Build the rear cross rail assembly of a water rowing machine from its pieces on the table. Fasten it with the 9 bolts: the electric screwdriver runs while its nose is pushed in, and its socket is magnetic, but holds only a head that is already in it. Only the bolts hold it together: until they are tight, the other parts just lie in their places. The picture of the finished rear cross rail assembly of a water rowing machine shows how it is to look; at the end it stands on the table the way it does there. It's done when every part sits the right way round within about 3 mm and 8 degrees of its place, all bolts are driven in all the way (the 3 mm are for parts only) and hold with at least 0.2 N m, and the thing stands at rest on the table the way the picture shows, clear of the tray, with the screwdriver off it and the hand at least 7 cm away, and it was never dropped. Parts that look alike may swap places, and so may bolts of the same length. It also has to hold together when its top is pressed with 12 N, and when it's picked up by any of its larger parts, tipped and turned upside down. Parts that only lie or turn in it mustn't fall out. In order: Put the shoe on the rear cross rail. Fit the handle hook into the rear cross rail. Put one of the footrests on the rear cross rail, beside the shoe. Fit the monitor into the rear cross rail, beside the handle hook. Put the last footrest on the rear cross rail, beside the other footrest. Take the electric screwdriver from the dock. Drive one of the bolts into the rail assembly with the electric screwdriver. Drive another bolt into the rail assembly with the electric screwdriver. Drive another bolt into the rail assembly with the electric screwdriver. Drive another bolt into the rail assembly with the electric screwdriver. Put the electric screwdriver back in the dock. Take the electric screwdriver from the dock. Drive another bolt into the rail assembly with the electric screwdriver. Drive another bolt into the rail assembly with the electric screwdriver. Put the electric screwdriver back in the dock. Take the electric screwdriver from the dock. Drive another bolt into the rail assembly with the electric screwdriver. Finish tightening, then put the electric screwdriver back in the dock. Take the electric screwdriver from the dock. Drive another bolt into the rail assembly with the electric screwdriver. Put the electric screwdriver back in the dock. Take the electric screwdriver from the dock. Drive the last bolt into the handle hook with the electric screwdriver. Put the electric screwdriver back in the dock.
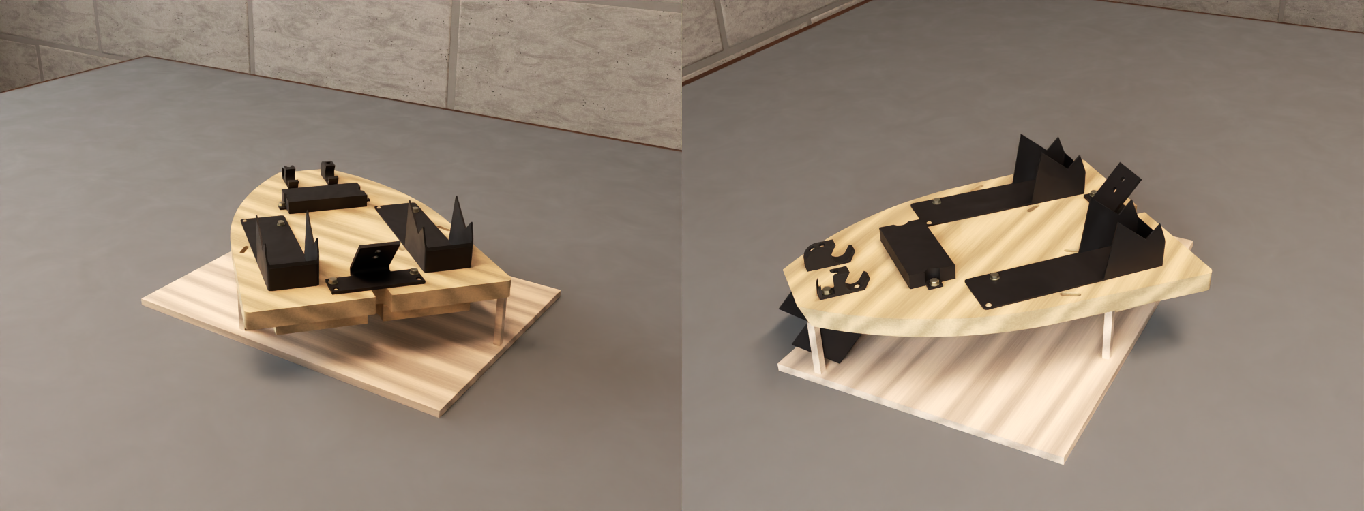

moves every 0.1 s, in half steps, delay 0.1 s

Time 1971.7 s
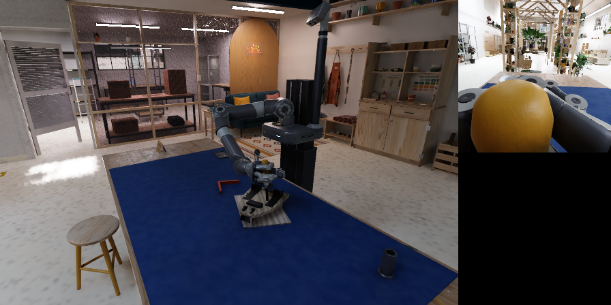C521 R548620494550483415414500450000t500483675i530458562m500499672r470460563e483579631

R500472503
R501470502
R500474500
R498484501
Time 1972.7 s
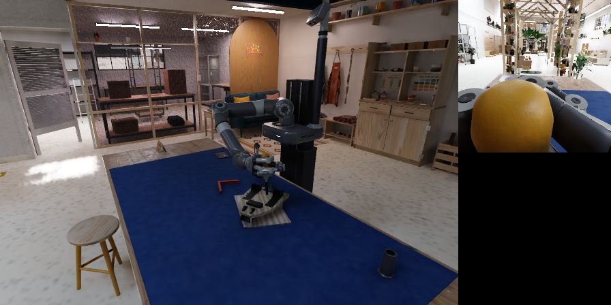C521 R548614495550483415414500450000t500483675i530458562m500499672r470460563e482574633

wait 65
Rt500532487
hold
hold
hold
hold
Rt500533486
hold
hold
hold
hold
hold
hold
hold
hold
hold
hold
hold
hold
Rt500533485
hold
hold
hold
hold
hold
hold
hold
hold
hold
hold
hold
hold
hold
hold
hold
hold
hold
hold
hold
hold
hold
hold
hold
hold
hold
hold
hold
hold
hold
hold
hold
hold
hold
hold
hold
hold
hold
hold
hold
hold
hold
hold
hold
hold
Rt500533486
hold
hold
hold
hold
hold
hold
hold
hold
hold
hold
hold
hold
hold
hold
hold
hold
hold
hold
hold
hold
hold
hold
hold
hold
hold
hold
hold
hold
hold
hold
hold
hold
hold
hold
hold
hold
hold
hold
hold
hold
hold
hold
hold
hold
hold
hold
hold
hold
hold
hold
hold
hold
hold
Rt500533485
hold
hold
hold
hold
hold
hold
hold
hold
hold
hold
hold
hold
R501494502
R501488502
R503480495
R510472484504500502500
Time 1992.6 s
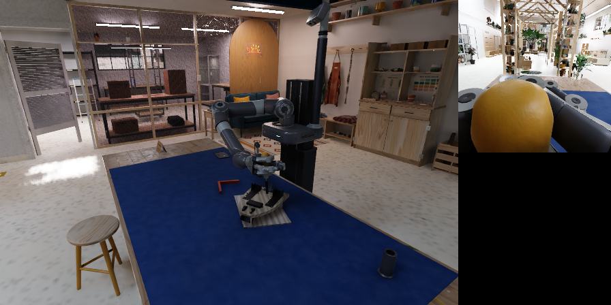C521 R548611495550482415414500450000t500483675i530458562m500499672r470460563e482573633

R521474469508500504500
R533480455511502507500
R541488437516502510500
R545498426522502511500e514464429
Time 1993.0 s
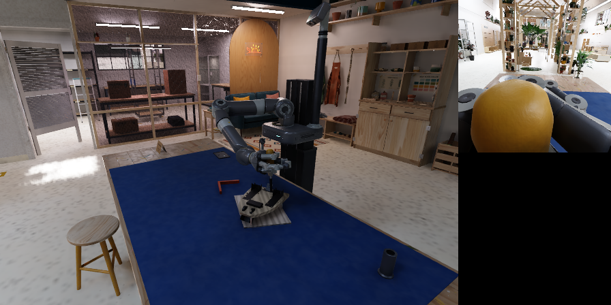C521 R555607484550491414413500450000t500483675i530458562m500499672r470460563e483569624

R549504421527502514500
R550510420530502517500
R550516420532504517500
R552518421532504517500
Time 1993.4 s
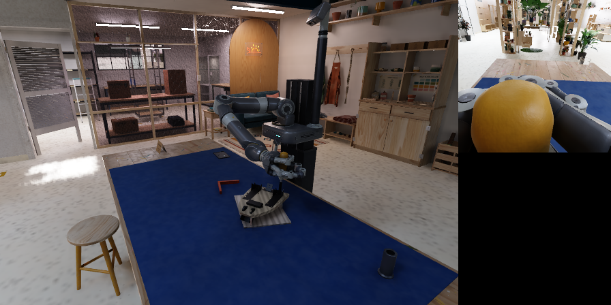C521 R566611466549513414413500451000t500483675i530458562m500499672r470460563e490557604

R553522423534502519500
R550524425534504519500e598400396
R548524426534504519500
R549524431535504520500
